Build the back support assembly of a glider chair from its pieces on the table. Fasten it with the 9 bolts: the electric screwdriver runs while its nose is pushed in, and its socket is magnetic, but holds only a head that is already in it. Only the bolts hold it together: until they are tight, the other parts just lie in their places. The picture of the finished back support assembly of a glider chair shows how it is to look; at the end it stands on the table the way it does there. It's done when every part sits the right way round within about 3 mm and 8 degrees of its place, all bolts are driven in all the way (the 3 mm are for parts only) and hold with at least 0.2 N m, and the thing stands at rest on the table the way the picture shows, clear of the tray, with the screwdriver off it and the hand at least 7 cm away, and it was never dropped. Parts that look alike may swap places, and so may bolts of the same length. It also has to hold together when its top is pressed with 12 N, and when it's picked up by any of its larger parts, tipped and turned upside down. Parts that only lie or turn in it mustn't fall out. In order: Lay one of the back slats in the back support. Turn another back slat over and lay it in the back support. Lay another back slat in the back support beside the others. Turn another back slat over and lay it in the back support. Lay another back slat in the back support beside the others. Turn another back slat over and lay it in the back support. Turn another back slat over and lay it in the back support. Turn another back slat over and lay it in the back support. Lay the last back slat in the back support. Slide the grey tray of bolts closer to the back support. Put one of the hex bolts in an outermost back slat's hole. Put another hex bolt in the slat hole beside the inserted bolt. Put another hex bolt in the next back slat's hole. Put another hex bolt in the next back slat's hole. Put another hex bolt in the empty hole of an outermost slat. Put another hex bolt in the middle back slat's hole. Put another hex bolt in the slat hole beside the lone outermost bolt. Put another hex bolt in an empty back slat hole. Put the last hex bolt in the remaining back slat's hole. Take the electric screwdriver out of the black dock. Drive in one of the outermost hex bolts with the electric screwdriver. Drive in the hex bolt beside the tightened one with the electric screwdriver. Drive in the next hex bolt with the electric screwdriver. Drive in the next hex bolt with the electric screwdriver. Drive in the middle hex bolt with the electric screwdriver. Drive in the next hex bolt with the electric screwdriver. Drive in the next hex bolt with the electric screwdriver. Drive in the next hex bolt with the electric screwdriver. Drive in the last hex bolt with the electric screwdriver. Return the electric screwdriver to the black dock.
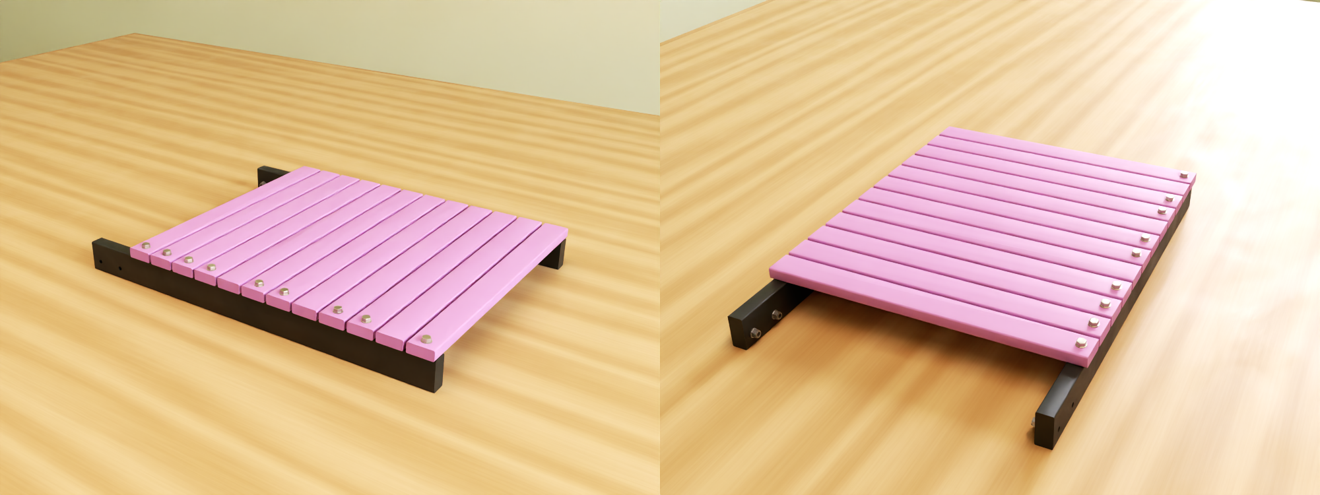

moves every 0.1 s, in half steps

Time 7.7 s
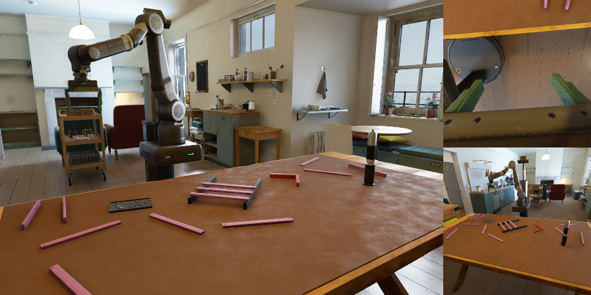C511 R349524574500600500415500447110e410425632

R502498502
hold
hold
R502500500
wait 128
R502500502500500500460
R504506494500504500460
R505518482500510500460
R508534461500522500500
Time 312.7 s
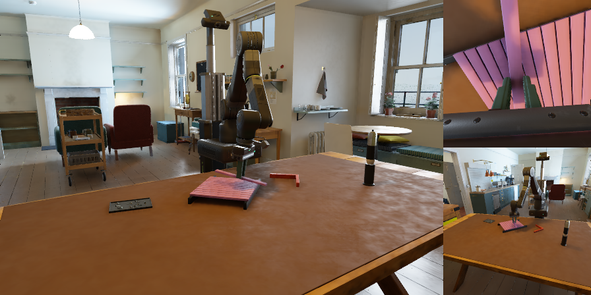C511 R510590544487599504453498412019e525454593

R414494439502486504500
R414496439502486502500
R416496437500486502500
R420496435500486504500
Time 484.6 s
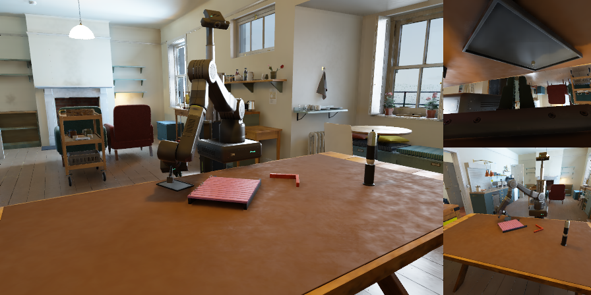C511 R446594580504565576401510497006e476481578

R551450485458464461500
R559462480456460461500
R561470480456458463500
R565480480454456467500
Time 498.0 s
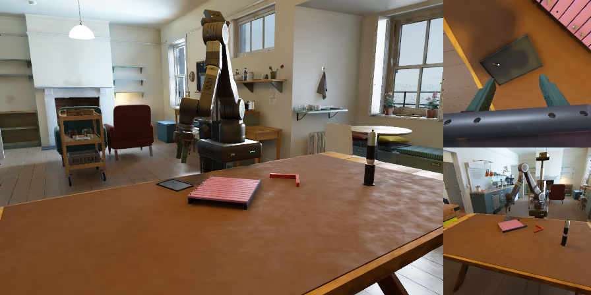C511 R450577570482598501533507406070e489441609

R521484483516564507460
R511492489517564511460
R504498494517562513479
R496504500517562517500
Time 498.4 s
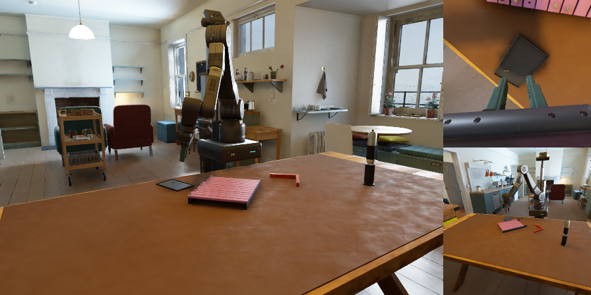C511 R452576567479595522486520403027e492445602

R492510504517560521500
R489514509517558523500
R485520511520558525500
R479524515520558527500
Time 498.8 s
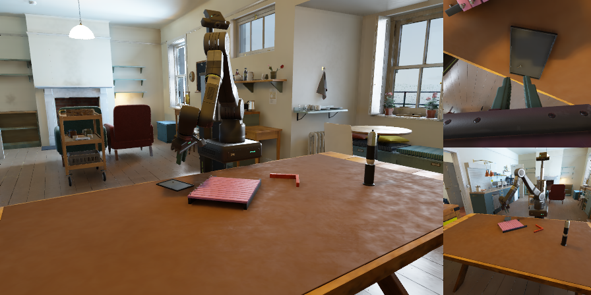C511 R449580569478587545442525422019e490454593

R477528517520556529500
R475532520522554531500
R473538522522552533500
R473540524522548533500
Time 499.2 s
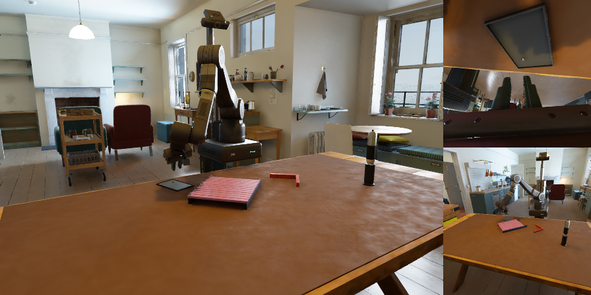C511 R443587573482573566412518456019e485469582

R475542524522542533500
R481540521520534529500
R487536517516528525500
R493526510511518517500
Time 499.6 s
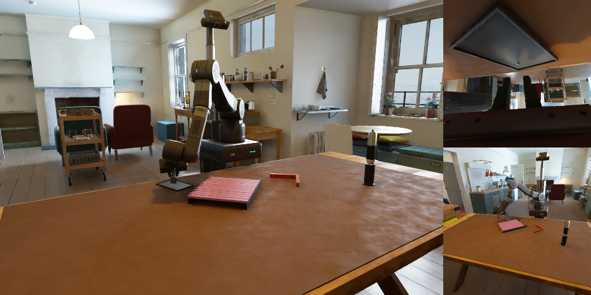C511 R440596576486560579402503480019e479484575

R496520506507510512500
R500510504502506506500
R500502502
R500498502500500500500
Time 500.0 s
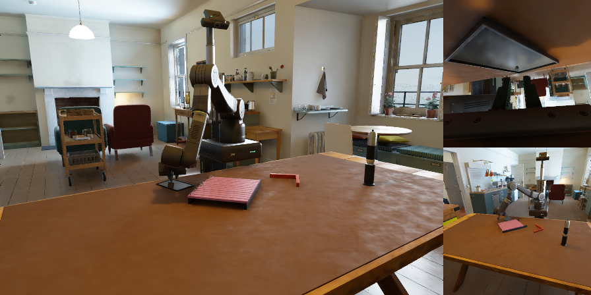C511 R439598577487558580401500484019e478489573

hold
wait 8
R500502506500500500493
R499506514
R497510520500498500500
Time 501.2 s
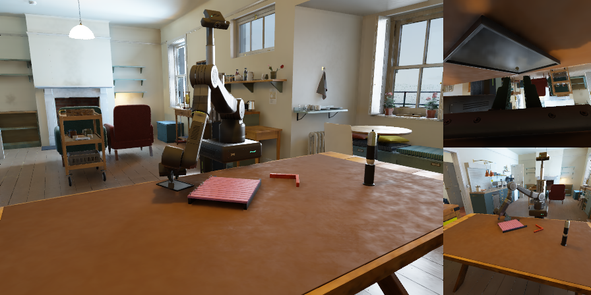C511 R439599578487558581401500483018e477489573

R497512522500496500500
R497514520500496500500
R499512516
R499510510498498500500
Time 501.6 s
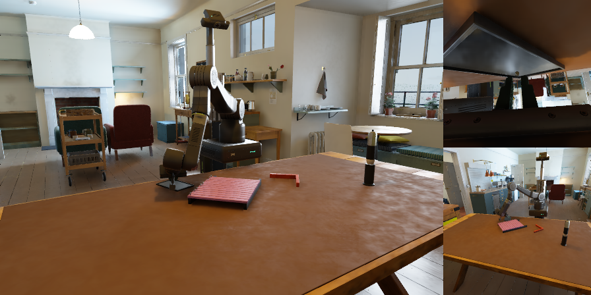C511 R439602582485558580402500481012e477490573

R498508508
R500508506
R500506506
R500504504
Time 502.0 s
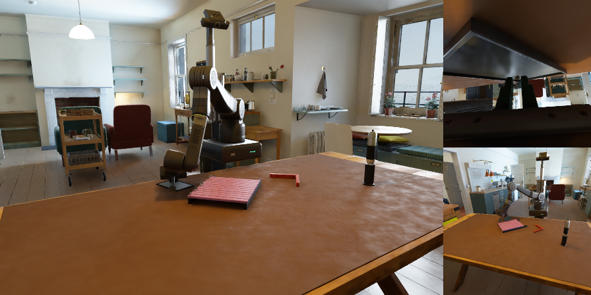C511 R438604583484558580402500481012e476490573

hold
R500500502
R500500502500500500497
hold
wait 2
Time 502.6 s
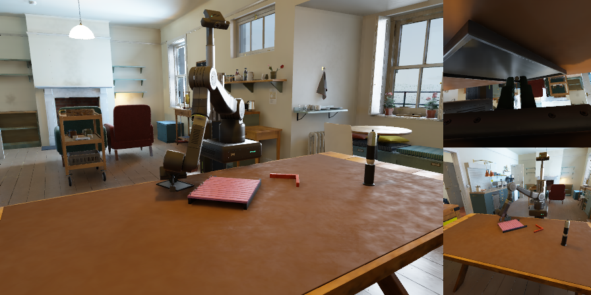C511 R438604583484558580402500481009e476491573

R502500502500500500492
hold
hold
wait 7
R502488502
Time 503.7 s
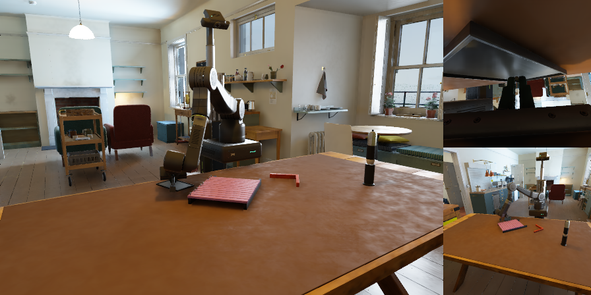C511 R438604583484558580402500481006e476491573

R504474500
R514456495491494491500
R523442489483486477500
R539438482474478466500
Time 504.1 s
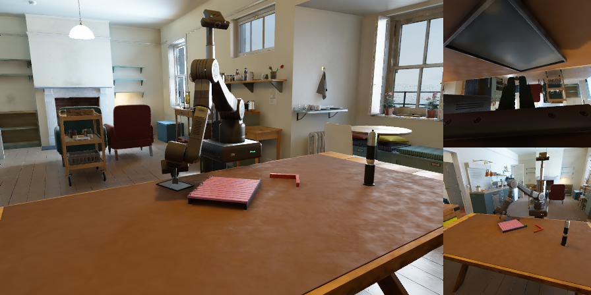C511 R441596581485564576403507475006e479481577

R555444475467472458500
R564456470463468456500
R566466466461466458500
R570478466460464462500
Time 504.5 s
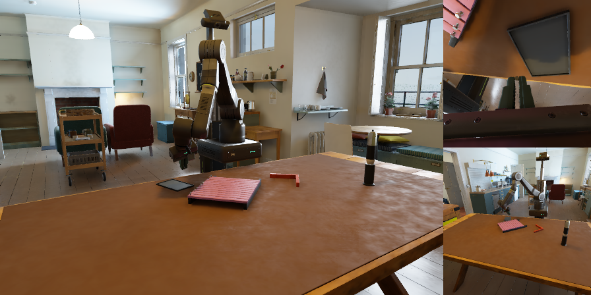C511 R454586574493584554417525450006e487461587

R572486466458460464500
R572494468458458468500
R568500468458458470500
R562510470458460474500
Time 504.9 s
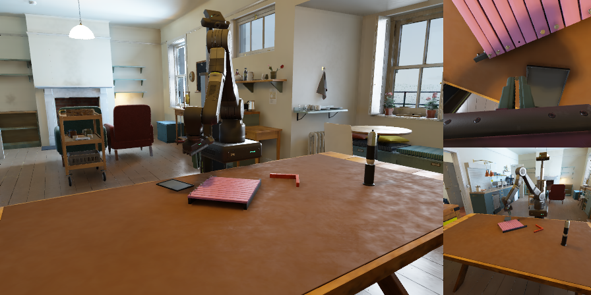C511 R469585567502597525444522420006e494450596

R554516473459462480500
R541522477463466486500
R529524482469472490500
R517524489480482493500
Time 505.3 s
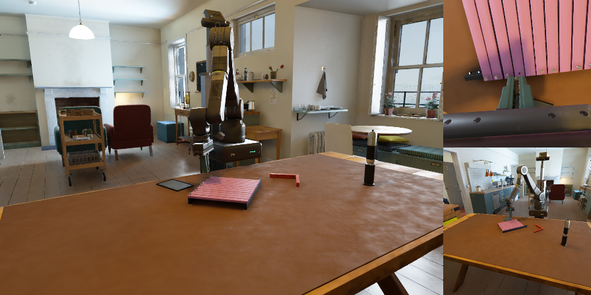C511 R478589561510599500468504405006e496448598

R510520497490492497500
R504512502
R502504502
hold
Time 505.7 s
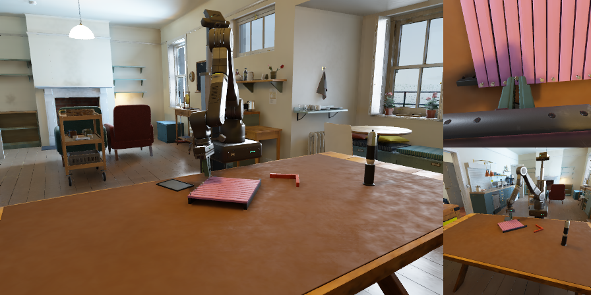C511 R479592561512599496471500404006e495450596

hold
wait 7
R498504504498498500500
R494512506494498502500
R494512506494498502500
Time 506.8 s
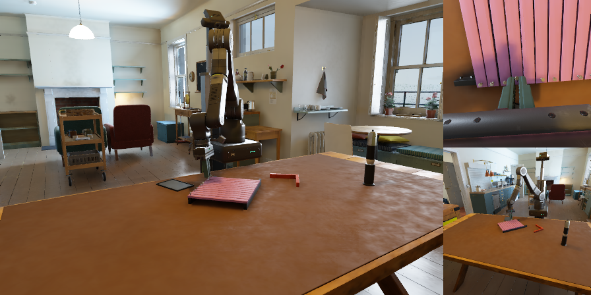C511 R479594561511599494472498404006e495450596

R496506504
hold
R500498502
hold
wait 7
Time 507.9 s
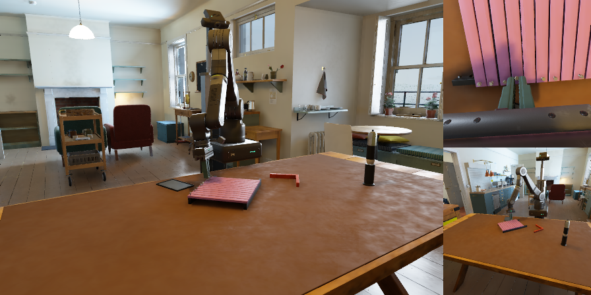C511 R478594561511599494473497404006e494451595

R496500502
R492502500
R492502500
R496502502
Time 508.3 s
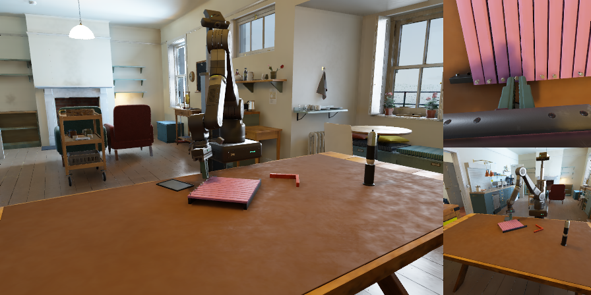C511 R477595561511599494473497404006e493451595

R498502504
R500502502
R502502502
R502502502
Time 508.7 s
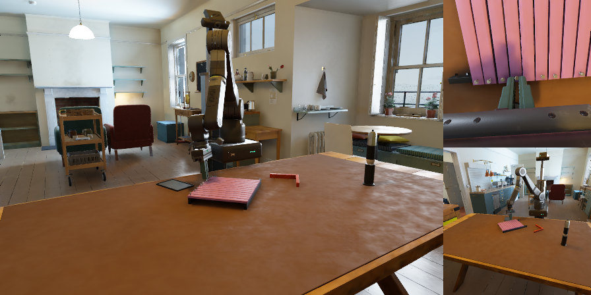C511 R477596561511599494473497404006e493452595

R502502502
R502502502
R502502502498500496500
R502500502498500492500
